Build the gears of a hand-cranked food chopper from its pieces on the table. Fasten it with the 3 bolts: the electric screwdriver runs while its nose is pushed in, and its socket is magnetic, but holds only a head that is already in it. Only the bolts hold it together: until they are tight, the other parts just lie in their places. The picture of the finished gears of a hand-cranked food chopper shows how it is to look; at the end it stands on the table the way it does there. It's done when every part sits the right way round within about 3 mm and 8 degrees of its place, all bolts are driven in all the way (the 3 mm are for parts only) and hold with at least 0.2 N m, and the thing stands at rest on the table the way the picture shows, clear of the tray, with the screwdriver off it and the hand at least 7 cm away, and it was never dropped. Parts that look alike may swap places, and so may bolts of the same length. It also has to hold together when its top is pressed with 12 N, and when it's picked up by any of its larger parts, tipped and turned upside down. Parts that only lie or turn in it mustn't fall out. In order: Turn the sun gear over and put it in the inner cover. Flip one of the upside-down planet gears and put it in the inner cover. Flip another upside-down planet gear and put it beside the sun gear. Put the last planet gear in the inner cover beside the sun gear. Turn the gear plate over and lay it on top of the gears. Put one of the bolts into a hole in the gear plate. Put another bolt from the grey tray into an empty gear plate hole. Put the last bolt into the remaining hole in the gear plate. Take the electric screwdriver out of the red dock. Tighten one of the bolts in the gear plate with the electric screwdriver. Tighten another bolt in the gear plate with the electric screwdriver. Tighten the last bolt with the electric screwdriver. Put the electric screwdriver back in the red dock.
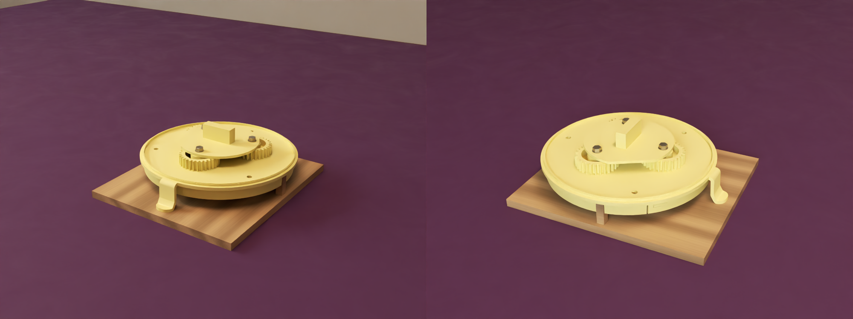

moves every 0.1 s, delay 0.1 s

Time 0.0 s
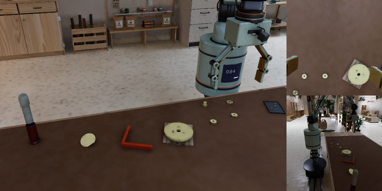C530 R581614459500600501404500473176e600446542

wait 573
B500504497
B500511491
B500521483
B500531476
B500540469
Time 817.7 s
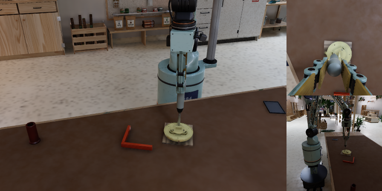C530 R535627483502600499476500403036e547461569

R500504500
hold
hold
R500504501
hold
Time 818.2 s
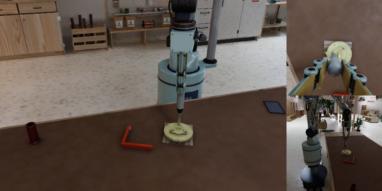C530 R535628483502600499476500403036e547461568

R500504500
hold
R500505500
hold
hold
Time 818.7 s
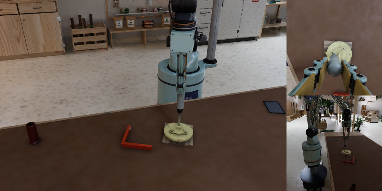C530 R535628483502600499476500403036e547461568

R500505500
hold
hold
hold
hold
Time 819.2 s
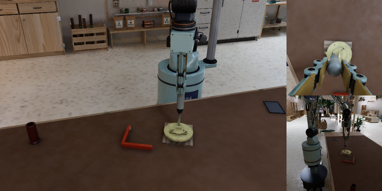C530 R535628483502600499476500403036e547461568

hold
hold
hold
hold
hold
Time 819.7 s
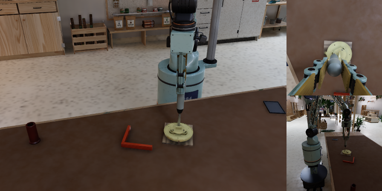C530 R535628483502600499476500403036e547461568

hold
hold
hold
hold
hold
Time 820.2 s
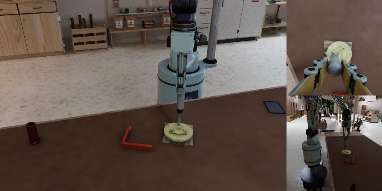C530 R535628483502600499476500403036e547461568

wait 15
R499502500
R498500500
R496499500500501498500
R491500499501501495500
R485501499501500492500
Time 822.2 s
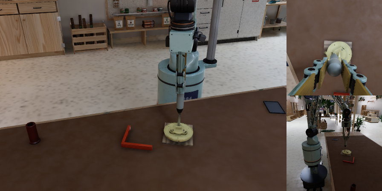C530 R534627483505600499476501403036e545462568

R480503498501500490500
R479504499501501490500
R478504498502500491500
R479505498502500492500
R479506498501500492500
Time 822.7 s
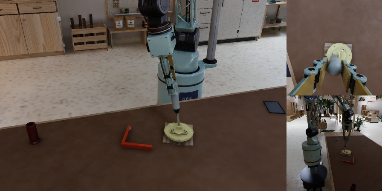C530 R524628482527596502477509403036e532466558

R479507498500500492500
R479507498501500492500
R482505498501500494500
R488502498501500497500
R494497500500501499500
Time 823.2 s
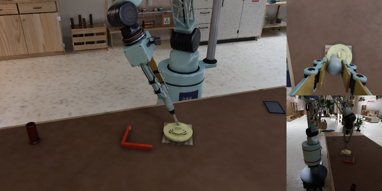C530 R513631481545589504480515403036e517473549

R499495501499501500500
hold
R500498500
hold
hold
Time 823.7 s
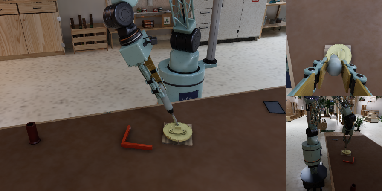C530 R512630481545589503479514403036e517472550

hold
hold
hold
hold
hold
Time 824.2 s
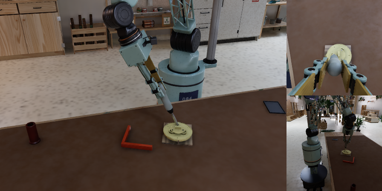C530 R512630481545589503479514403036e517472550

hold
hold
hold
hold
hold
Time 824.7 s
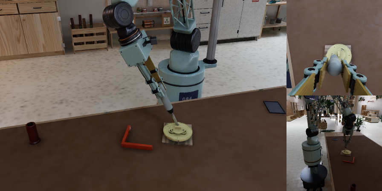C530 R512630481545589503479514403036e517472550

hold
hold
hold
hold
hold
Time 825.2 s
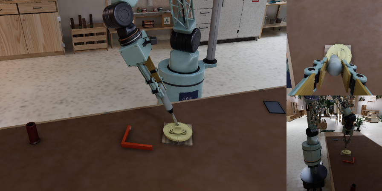C530 R512630481545589503479514403036e517472550

hold
hold
hold
hold
hold
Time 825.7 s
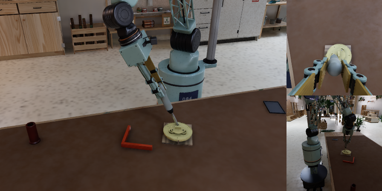C530 R512630481545589503479514403036e517472550

hold
hold
hold
hold
hold
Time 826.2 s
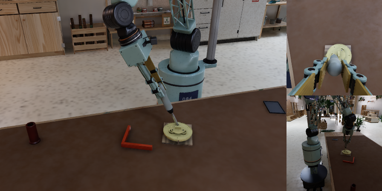C530 R512630481545589503479514403036e517472550

hold
hold
hold
hold
hold
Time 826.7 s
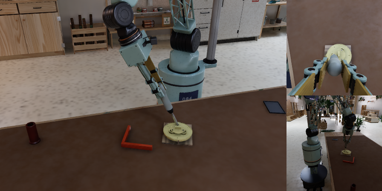C530 R512630481545589503479514403036e517472550

hold
hold
hold
hold
hold
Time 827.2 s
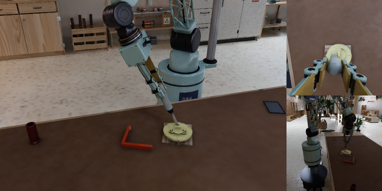C530 R512630481545589503479514403036e517472550

hold
hold
hold
hold
hold
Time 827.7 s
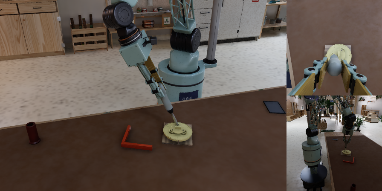C530 R512630481545589503479514403036e517472550

hold
hold
hold
hold
hold
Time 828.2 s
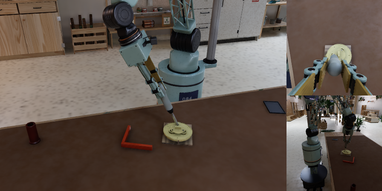C530 R512630481545589503479514403036e517472550

hold
hold
hold
hold
hold
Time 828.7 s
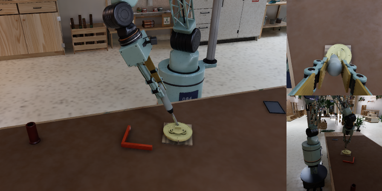C530 R512630481545589503479514403036e517472550

hold
hold
hold
hold
hold
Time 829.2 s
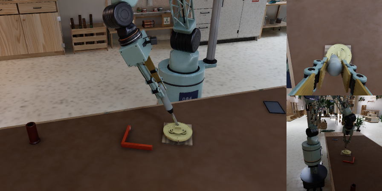C530 R512630481545589503479514403036e517472550

hold
hold
hold
hold
hold
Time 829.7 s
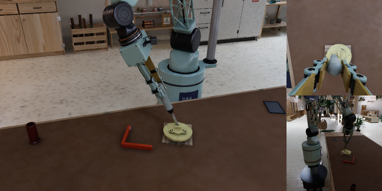C530 R512630481545589503479514403036e517472550

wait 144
R500498500
R501495499
R503491498500500501500
R508487496500499504500
R517484492501498508500
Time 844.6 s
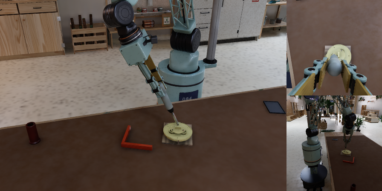C530 R513628480544590503479514403036e520471552

R525484490500498512500
R530487489499499514500
R532490490498500515500
R533494490497501514500
R532496492496501512500
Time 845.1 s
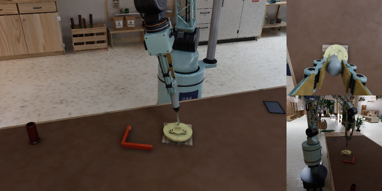C530 R528622475519598504478508403036e540464560

R526500495496501509500
R520503497497501506500
R511505499498500503500
R505504500
R501503500
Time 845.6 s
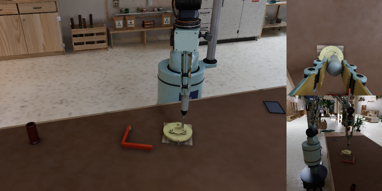C530 R538624473503600499476500403036e548463564

hold
hold
hold
hold
hold
hold
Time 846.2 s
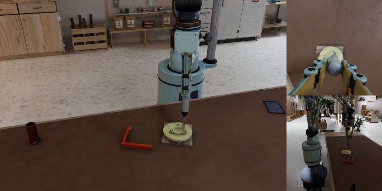C530 R539625473504600499476500403036e548463563

hold
hold
hold
hold
hold
hold
hold
hold
hold
hold
hold
hold
hold
hold
hold
hold
hold
hold
hold
hold
hold
hold
hold
hold
hold
hold
hold
hold
hold
hold
hold
hold
hold
hold
hold
hold
hold
hold
hold
hold
hold
hold
hold
hold
hold
hold
hold
hold
hold
hold
hold
hold
hold
hold
hold
hold
hold
R501499500
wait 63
R500500500
R500501500
R500501500
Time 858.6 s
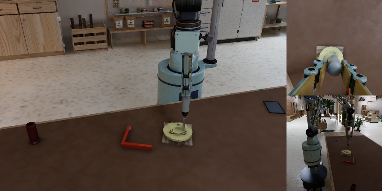C530 R539625473504600499476500403036e548463563

R500501501
hold
R500500500
R500500500
hold
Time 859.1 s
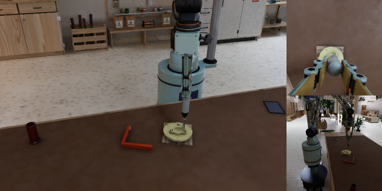C530 R539626473504600499476500403036e548463562

R500501500
R500502500
R500503500
R500504500
R500504500
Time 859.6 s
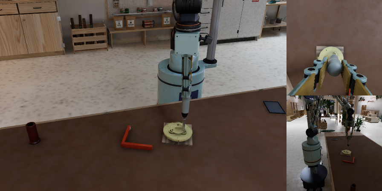C530 R539626473504600498476500403036e548463562

R500504500
R500503500
R500503500
R500503500
hold
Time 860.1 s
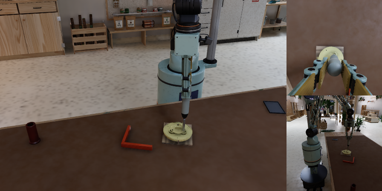C530 R539627473504600498476499403036e548463562

R500504500
hold
hold
R500504500
hold
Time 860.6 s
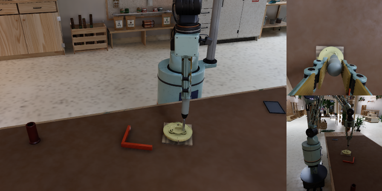C530 R539628473504600498476499403036e548463561

hold
R500504500
hold
R500504500
hold
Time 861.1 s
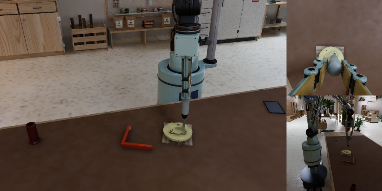C530 R539628473504600498476499403036e547463561

R500505500
hold
hold
hold
hold
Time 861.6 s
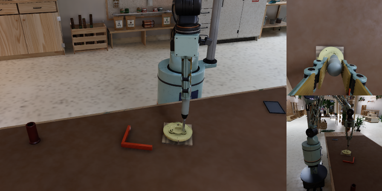C530 R539628473505600498476499403036e547463561

hold
hold
hold
hold
hold
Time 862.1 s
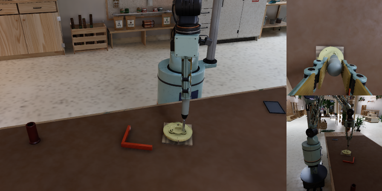C530 R539628473504600498476499403036e547464561

hold
hold
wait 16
R500503500
hold
R500501500
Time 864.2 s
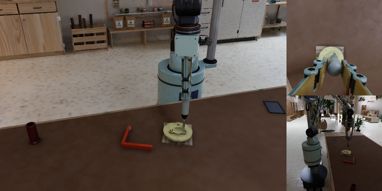C530 R539628473504600498476499403036e547464561

R499499500
R495499499501500497500
R488500498501500493500
R482502497502501490500
R479503498502501490500
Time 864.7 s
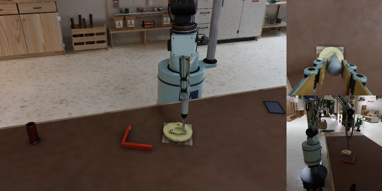C530 R536627472512599500476503403036e542465558

R478503497501500490500
R478504498501500491500
R478505497501500492500
R480506498502500492500
R480506497502500493500
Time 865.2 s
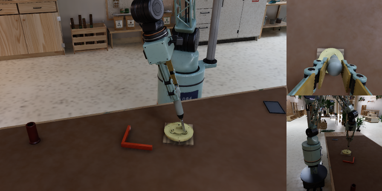C530 R524629471535594502478510403036e527471549

R481507498502500492500
R484504498501500494500
R490500499500501496500
R496496500500501499500
R499496500
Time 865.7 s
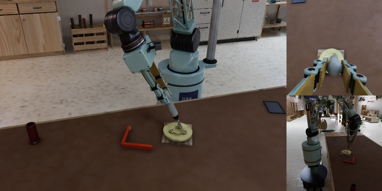C530 R517631470547588504479515403036e517476543

hold
R500498500
hold
hold
hold
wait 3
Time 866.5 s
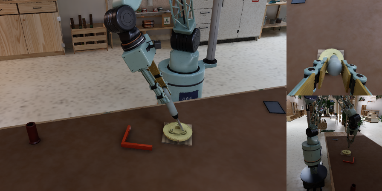C530 R517630470547588504479515403036e517475543

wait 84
R500498500
R500496500
R500490500
R500484500
R499476500
R496472499
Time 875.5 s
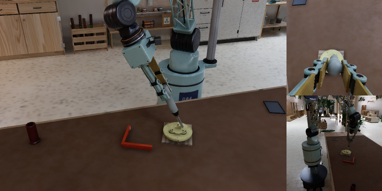C530 R517624470547588504479515403036e519473547

R487473499500501500500
R478479499501502500500
R466486500501503501500
R457492500500504502500
R451495500500505503500
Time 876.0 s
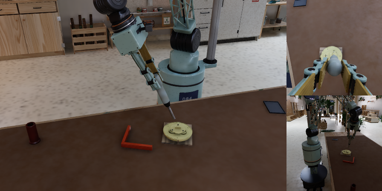C530 R503614470545589502474515405036e516472551

R449496499500505503500
R449496498501504504500
R449496498501504505500
R450497497500504505500
R450497498500504505500
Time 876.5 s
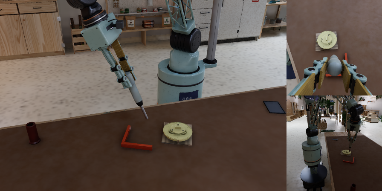C530 R476612469540592500466514407036e505476550

R449496499500504505500
R450497500500504505500
R450497501500504506500
R449497501500504506500
R449497500500503506500
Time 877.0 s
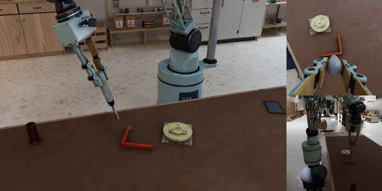C530 R449610469532595498458512410036e495481549

R448498500500503506500
R450498499500503506500
R451498499500503506500
R451497499500503506500
R450497499500503506500
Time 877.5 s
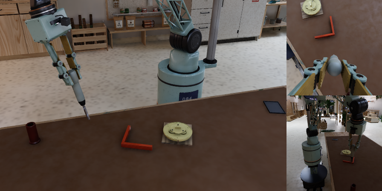C530 R422609469524597497453509412036e483487547

R449496498500503506500
R450496498500503507500
R450496498500503507500
R450497498499503507500
R450499498500503507500
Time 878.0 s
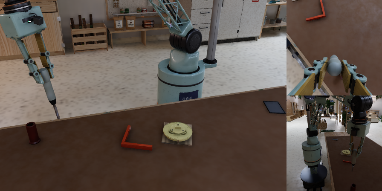C530 R395608469515599497448505415036e471496544

R452501499500503507500
R459506498499502506500
R469511498499502505500
R482517498
R492521499500500503500
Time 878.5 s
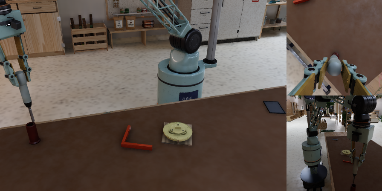C530 R377612468508600497444502417036e462505542

R497521499
R500516500
R501509500
R500503500
hold
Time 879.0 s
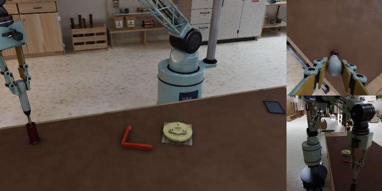C530 R376620468505600497444500417036e461506541

R500499500
hold
hold
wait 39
R500500500
R500503500
